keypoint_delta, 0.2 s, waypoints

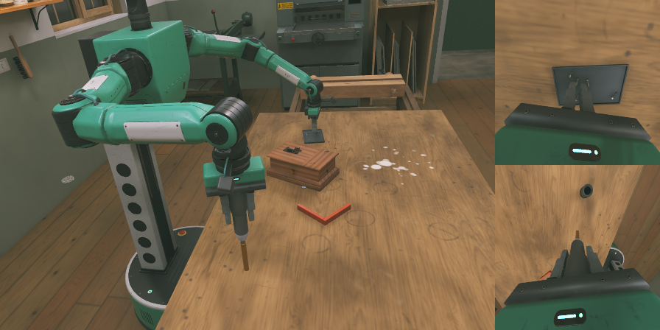R -61 451 622, -1 100 8, -99 0 -11, 35. L 256 771 1729, 0 100 0, -28 0 -96, 9. Base. Camera 801, -5 48 88, 100 10 0

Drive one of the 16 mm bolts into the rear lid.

R523495550484499516506499506 L500504502499500496502499504 B500501500
